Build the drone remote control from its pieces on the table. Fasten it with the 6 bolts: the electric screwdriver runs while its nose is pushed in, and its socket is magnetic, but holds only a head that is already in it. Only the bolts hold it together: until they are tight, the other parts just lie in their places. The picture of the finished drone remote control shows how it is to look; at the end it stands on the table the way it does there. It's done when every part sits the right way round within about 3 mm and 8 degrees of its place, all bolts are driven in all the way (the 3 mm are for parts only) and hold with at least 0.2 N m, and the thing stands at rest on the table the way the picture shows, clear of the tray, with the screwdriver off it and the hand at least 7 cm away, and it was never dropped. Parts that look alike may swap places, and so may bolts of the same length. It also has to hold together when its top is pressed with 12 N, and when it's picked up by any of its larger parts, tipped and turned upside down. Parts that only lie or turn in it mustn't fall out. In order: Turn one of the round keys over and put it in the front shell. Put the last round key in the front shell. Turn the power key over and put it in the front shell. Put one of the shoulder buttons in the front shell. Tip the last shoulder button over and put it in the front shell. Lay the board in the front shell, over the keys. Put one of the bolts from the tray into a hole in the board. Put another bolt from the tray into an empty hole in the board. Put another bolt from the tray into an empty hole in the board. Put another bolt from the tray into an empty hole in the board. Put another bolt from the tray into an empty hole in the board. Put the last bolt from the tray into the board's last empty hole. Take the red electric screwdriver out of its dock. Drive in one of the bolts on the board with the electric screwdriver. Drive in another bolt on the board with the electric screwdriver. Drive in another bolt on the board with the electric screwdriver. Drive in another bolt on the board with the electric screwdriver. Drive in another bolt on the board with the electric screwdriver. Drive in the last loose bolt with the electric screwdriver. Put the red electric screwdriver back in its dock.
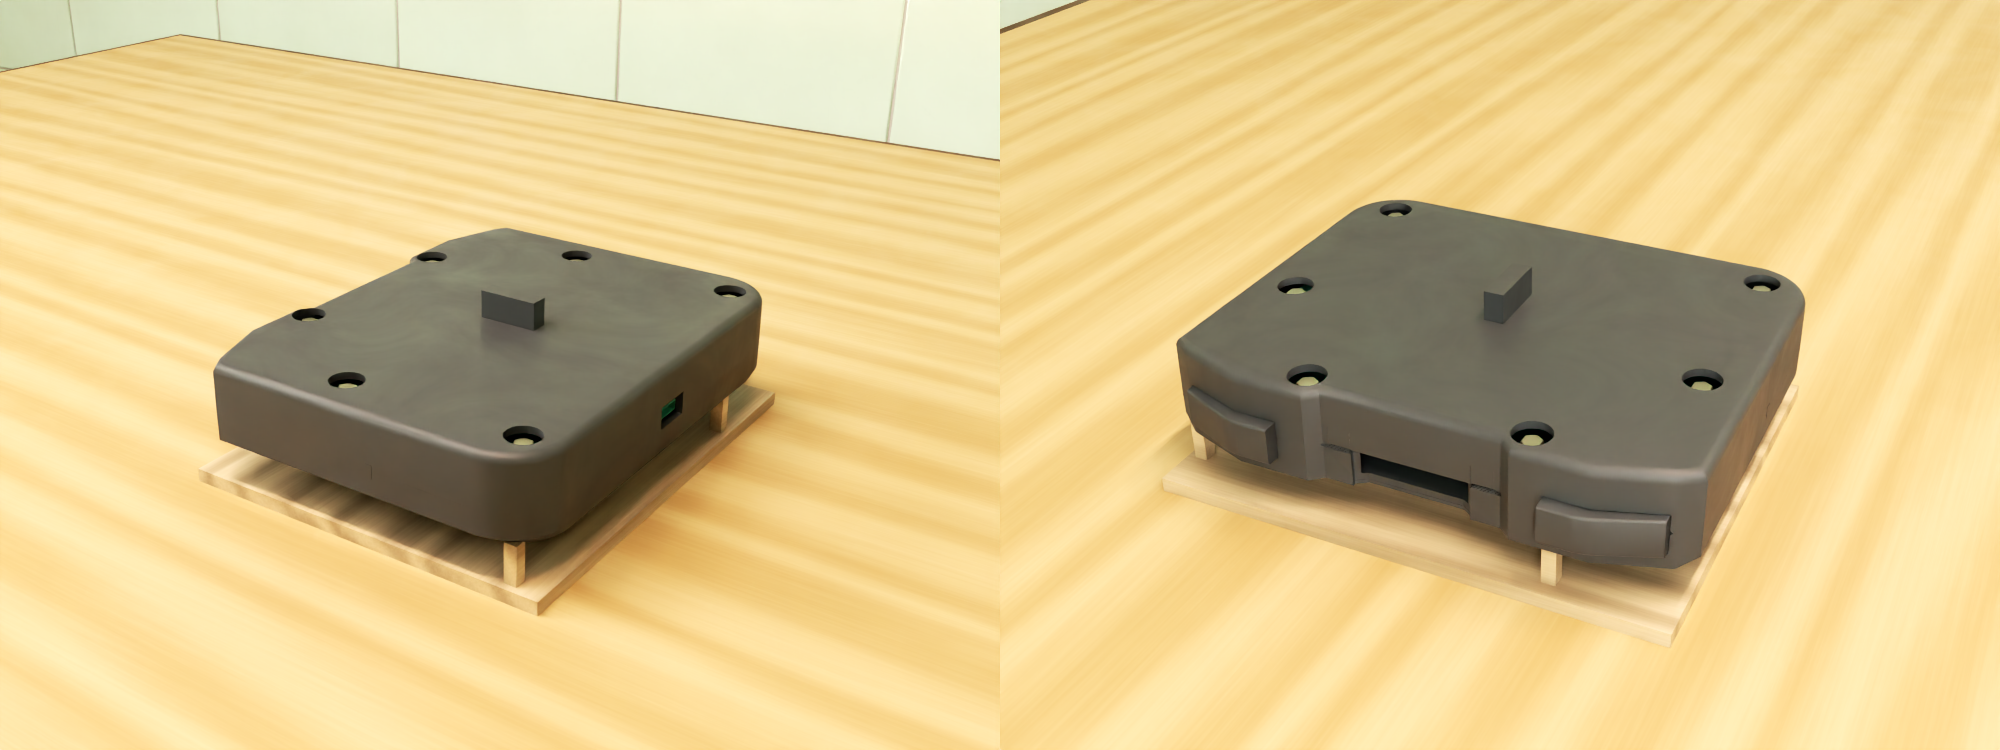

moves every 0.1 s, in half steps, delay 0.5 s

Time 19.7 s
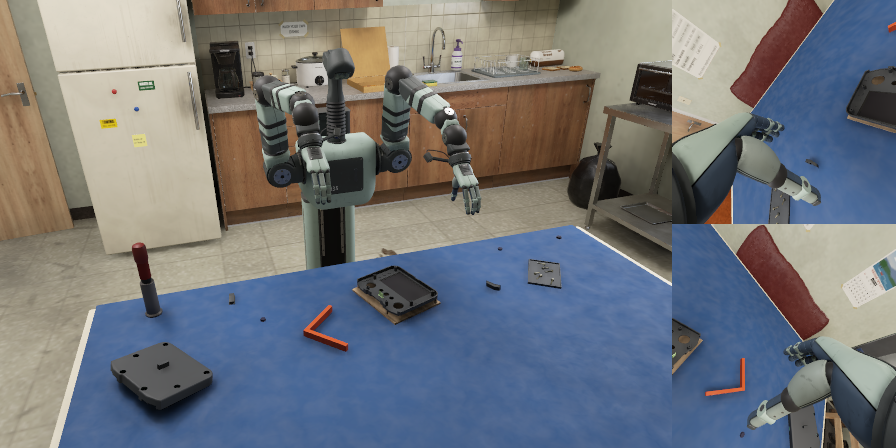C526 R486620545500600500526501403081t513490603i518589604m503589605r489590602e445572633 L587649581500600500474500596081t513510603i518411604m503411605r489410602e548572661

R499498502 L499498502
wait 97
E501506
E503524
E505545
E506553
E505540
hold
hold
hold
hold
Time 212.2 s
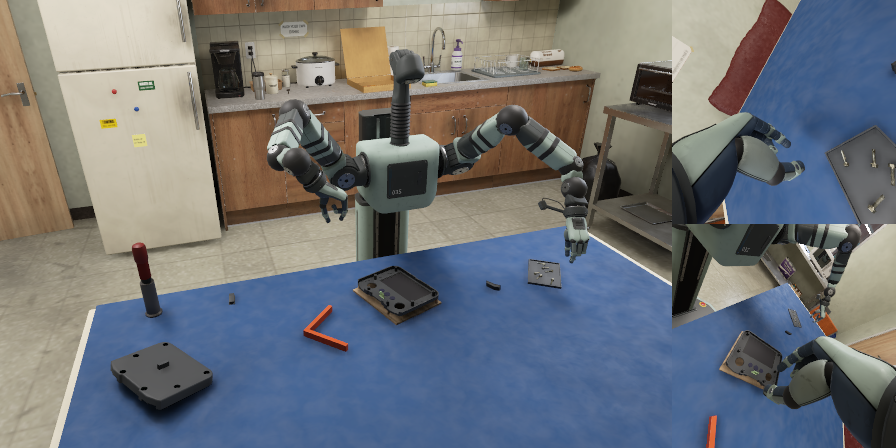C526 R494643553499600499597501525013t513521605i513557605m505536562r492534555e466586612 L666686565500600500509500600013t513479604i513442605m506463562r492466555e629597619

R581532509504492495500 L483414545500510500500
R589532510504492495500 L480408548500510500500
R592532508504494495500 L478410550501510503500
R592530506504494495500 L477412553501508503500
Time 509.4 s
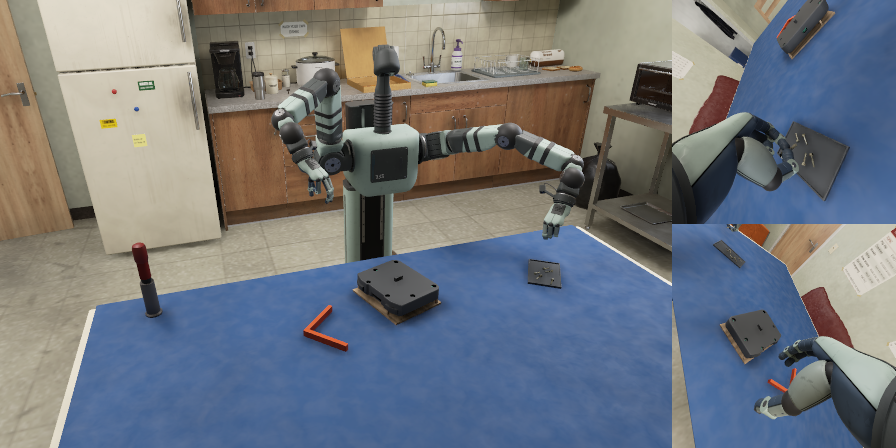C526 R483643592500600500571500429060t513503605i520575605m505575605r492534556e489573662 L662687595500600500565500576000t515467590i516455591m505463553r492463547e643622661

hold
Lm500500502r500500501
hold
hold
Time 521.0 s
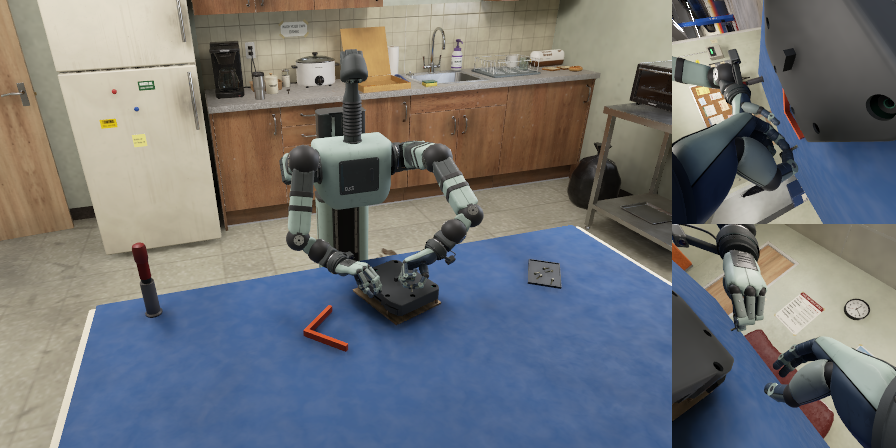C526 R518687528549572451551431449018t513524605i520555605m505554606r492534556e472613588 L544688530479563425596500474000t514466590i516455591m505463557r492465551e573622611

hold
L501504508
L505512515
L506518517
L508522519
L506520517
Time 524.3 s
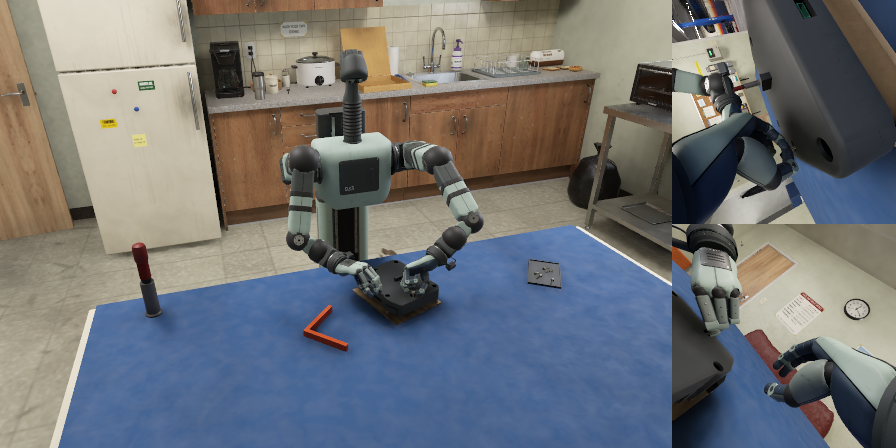C526 R518687528549572451551431449018t513524605i520555605m505554606r492534556e472613588 L546696535479563425596500474000t515466590i516455592m505463557r492465551e573624611

L501500506485498505500
L502500504485500505500
L502498504485500505500
L501498506485500505500
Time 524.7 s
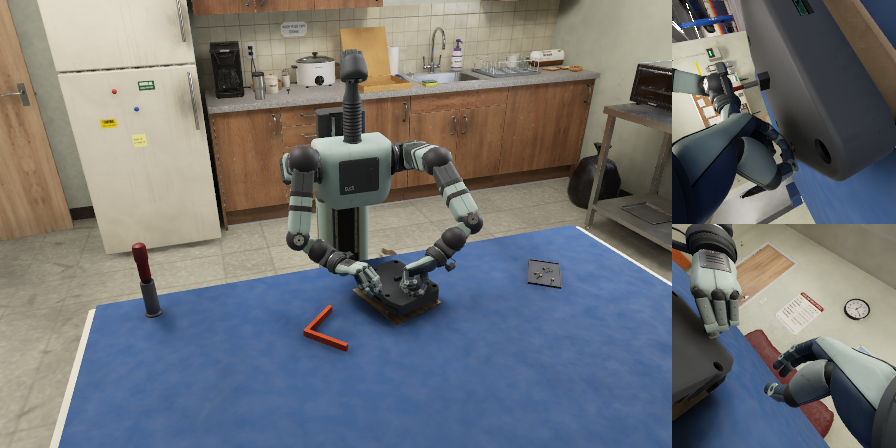C526 R518687528549572451551431449018t513524605i520555605m505554606r492534556e472613588 L545696534479562425596500474000t515466590i516455592m505463557r492465551e573625611

L499498506485500505500
L500500504486500503500
L501500506486500503500e516514500
L501500506485500505500
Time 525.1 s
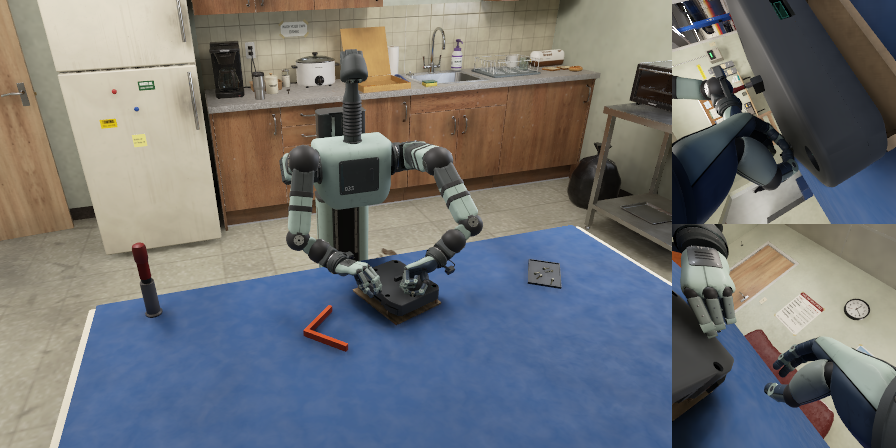C526 R518687528549572451551431449018t513524605i520555605m505554606r492534556e472613588 L546696535478554419597500474000t515466591i516455592m505463557r492465551e573625611

L502498504487500505500t500499499e522516500
L500498504492500503500i500501500
L500498502496500500500t500501500i500499500
R498500502
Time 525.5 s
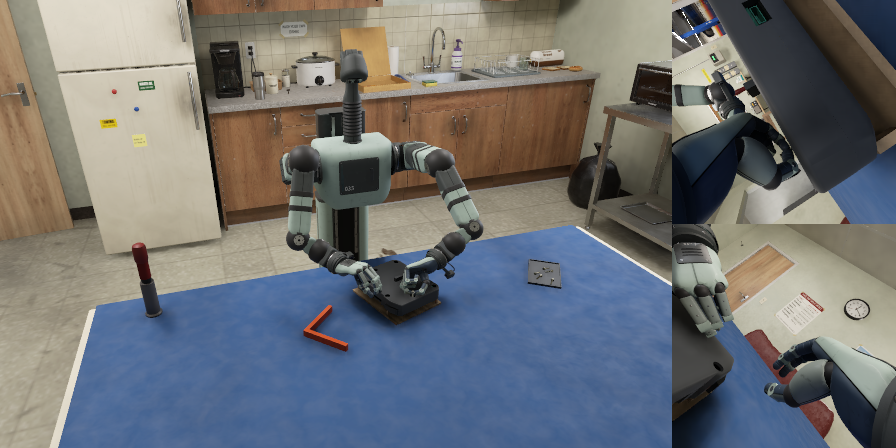C526 R518687528549572451551431449018t513524605i520555605m505554606r492534556e472613588 L546696535477544413597500474000t515466591i516455592m505463557r492465551e574627611

L500498502
Lt500504500i500497500m500500502r500500501
Lt500506500i499494500r500501503
Li499495500
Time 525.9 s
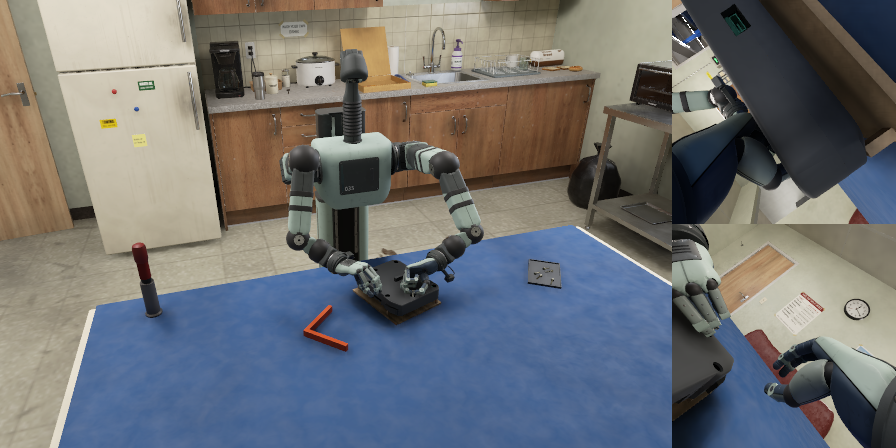C526 R518687528549572451551431449018t513524605i520555605m505554606r492534556e472613588 L546696536475535410597501474000t515466590i516455592m505463557r492465551e578628611

Lm500500502r500501503
hold
Lm500500502
L500492504
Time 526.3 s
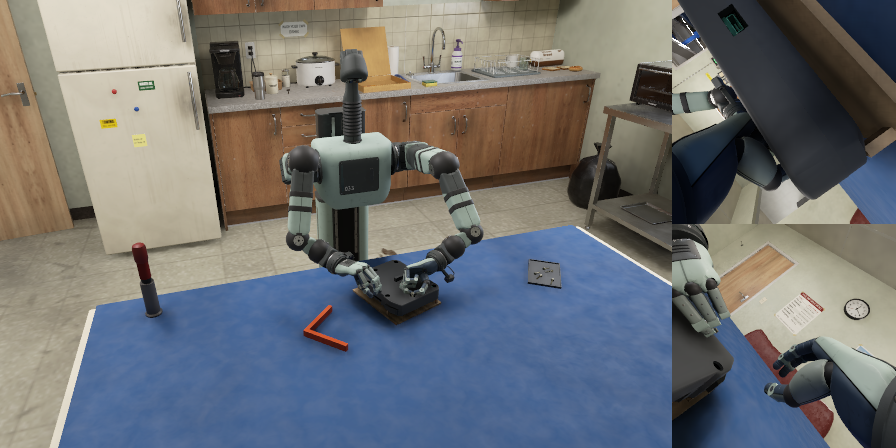C526 R518687528549572451551431449018t513524605i520555605m505554606r492534556e472613588 L546696536475535410596500474000t515468590i516453592m505463558r492465552e578629611

L500482504
L498468502508500499500t500501500i500499500m500500501
L498458502521500494500t500501500
L500452500529500491500t500502500i500498500
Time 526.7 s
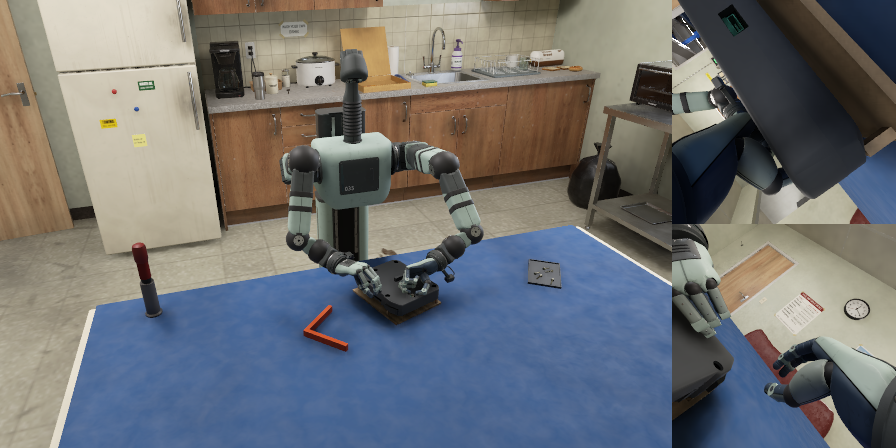C526 R518687528549572451551431449018t513524605i520555605m505554606r492534556e472613588 L546696536475535410596500474004t515473590i515448592m505463560r492467555e578628611

L500448500533500491500t500501500i500499500
L498452500531500493500t500502500i500498500
L500462500523500494500
L500476502514500497500
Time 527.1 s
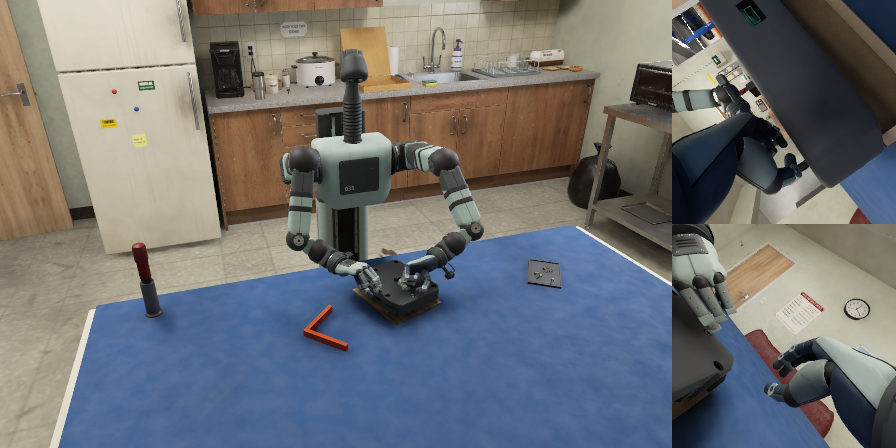C526 R518687528549572451551431449018t513524605i520555605m505554606r492534556e472613588 L546692536476538411596500474005t515473590i515448592m505463561r492467555e577625611

L500490502506500499500
hold
hold
hold
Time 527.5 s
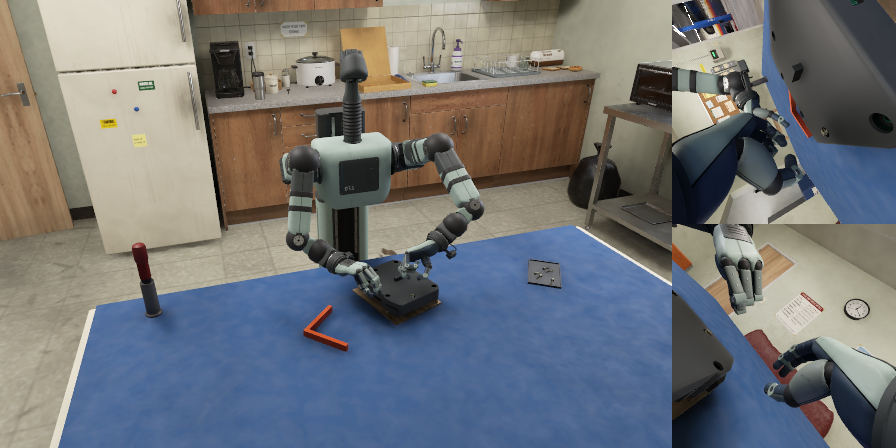C526 R518687528549572451551431449018t513524605i520555605m505554606r492534556e472613588 L546683536479558422597500474007t515475590i515446592m505463562r492467555e573614614

hold
hold
hold
hold
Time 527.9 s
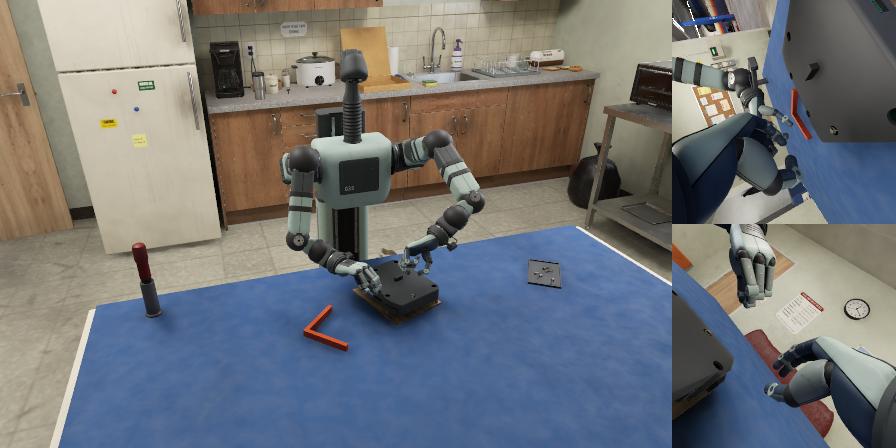C526 R518687528549572451551431449018t513524605i520555605m505554606r492534556e472613588 L546680535480564426597500474009t515476590i515445592m505463562r492467555e573613615

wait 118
L502498504t500499500i500501500
L511500509502492498500
L527500515506484499500t500497499i500503499r500500499
L540502522512476499500t500495498i500505498m500500497r500500498
L552502525516470500500t501494497i501506497r500500497
L556502526516468498500t501495498i501505498
L556502526516466500500t500496499m500500497r500500498
L556500526516466502500i500502500r500500498
L558500524516466502500t499504503i499497503m500500503r500500501
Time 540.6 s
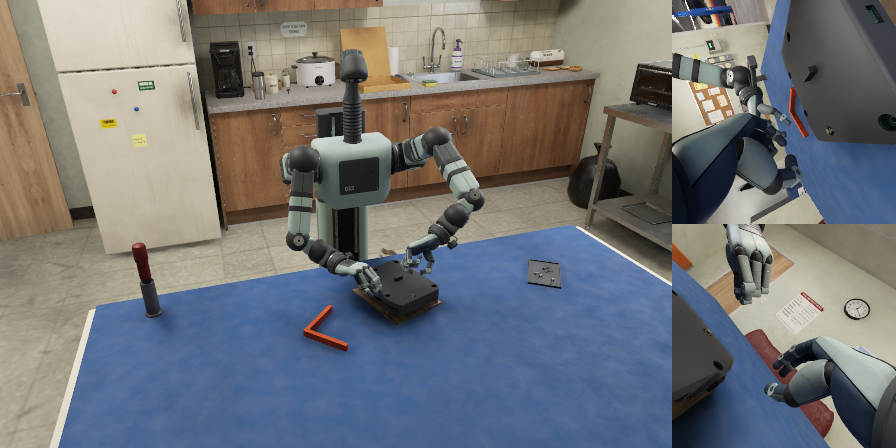C526 R518687528549572451551431449018t513524605i520555605m505554606r492534556e472613588 L549680537485565426598500480007t515475590i515446592m505463562r492467555e572610616

L558500524516466502500m500501504r500500504
L560500524516466504500i499496502
L558502524516466506500m500500502
L558504526516466506500
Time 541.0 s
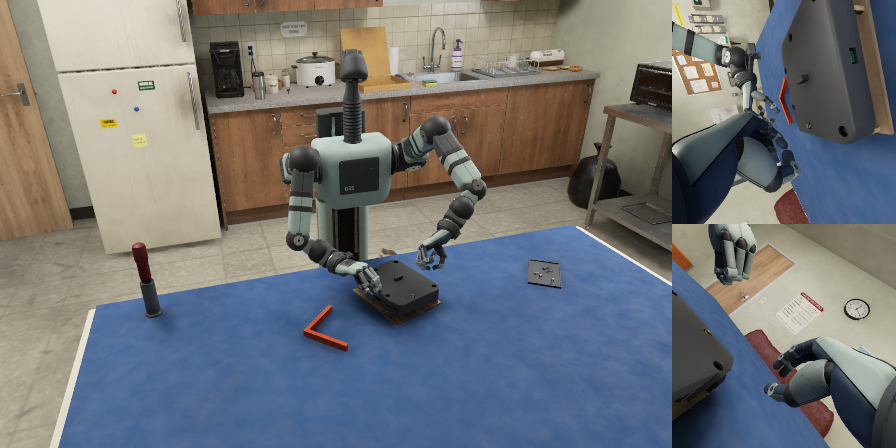C526 R518687528549572451551431449018t513524605i520555605m505554606r492534556e472613588 L561681542502574433600501504000t515469588i516452589m505463559r492467552e572603621

L560504526514468505500
L560502526513468507500
L562504526513466507500
L564504526513466509500
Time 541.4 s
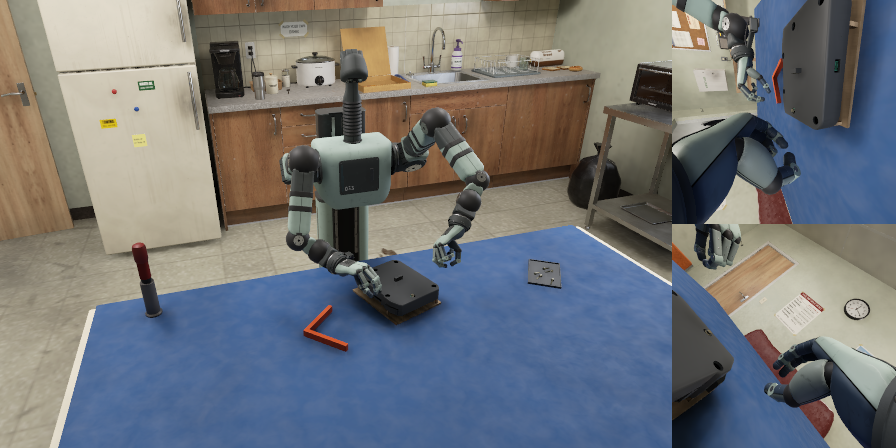C526 R518687528549572451551431449018t513524605i520555605m505554606r492534556e472613588 L575682547517582445595501530003t514472590i515449592m505464561r492467555e573598624

L564504526513466511500
L564504526511466511500
L566506527511466511500
L568508527511468511500
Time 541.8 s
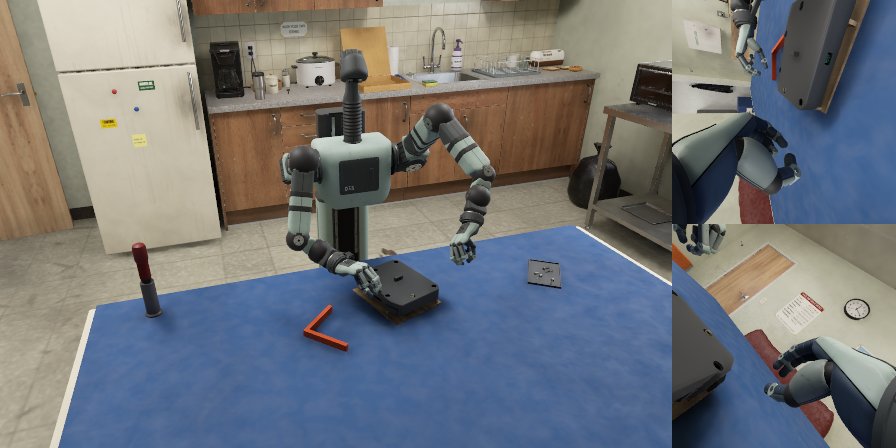C526 R518687528549572451551431449018t513524605i520555605m505554606r492534556e472613588 L588683553524588460585501553004t514473591i515448592m505464562r492466556e576595627

L570508527509468513500
L570506527507466513500
L569506529507466513500
L573508531507466515500
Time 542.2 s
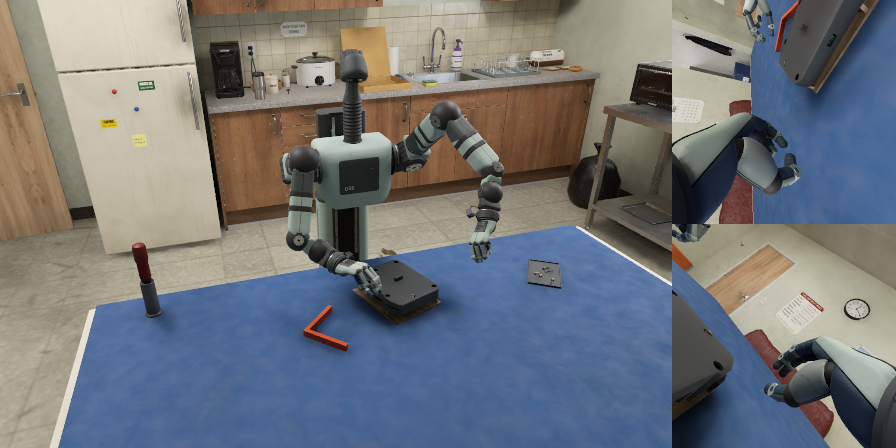C526 R518687528549572451551431449018t513524605i520555605m505554606r492534556e472613588 L603685559525593475568501573004t514473591i515448592m505464562r492466556e581594630

L575510534507468515500
L577510532505468515500
L581512534503466514500
L581516536503468514500
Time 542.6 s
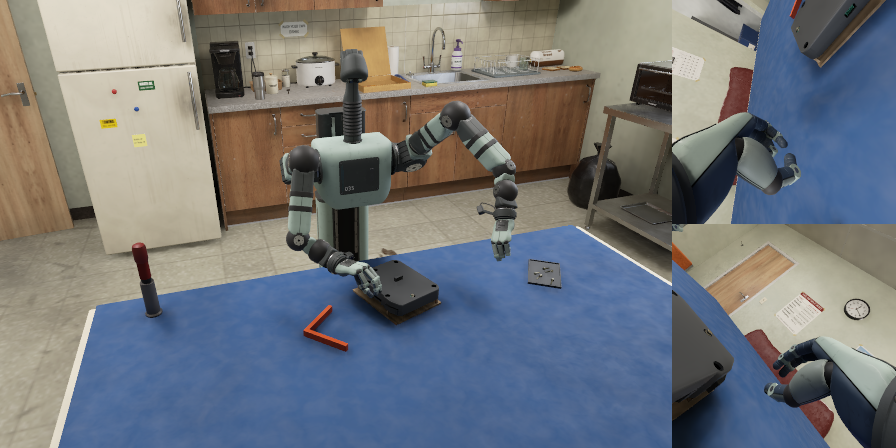C526 R518687528549572451551431449018t513524605i520555605m505554606r492534556e472613588 L618687565521597488547501588004t514473591i515448592m505464562r492466556e590595632

L583522538503472512500
L585530539501476510500
L575536534499484508500
L560536526500492504500
